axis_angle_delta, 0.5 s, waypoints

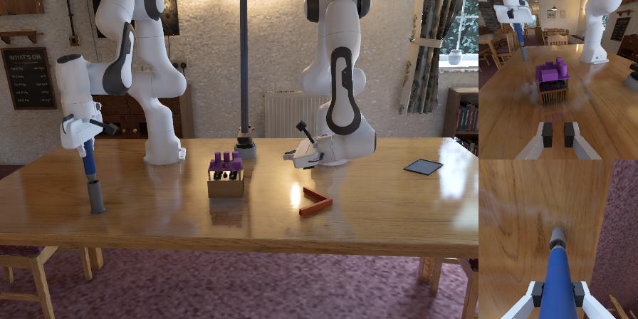R 561 -439 213, 0 2 -100, 100 0 0, 32. L 405 186 141, -17 -96 -22, -98 17 0, 13. Camera 1678 177 585, -93 -12 -34, -11 99 -4

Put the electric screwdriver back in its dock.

right position: 0.0 0.0 -0.9; rotation: -0.70 0.68 0.23 0.2; gripper: 0.0
left position: 0.0 0.0 0.0
